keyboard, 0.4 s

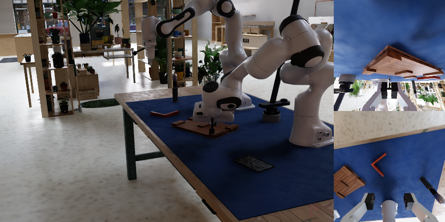R -115 280 2209, 0 100 0, -15 0 99, 50. L 218 530 1691, 12 80 59, -98 0 20, 6. Camera 610, -1 26 97, 100 3 0

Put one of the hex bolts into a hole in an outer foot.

L> f13 w1 x6
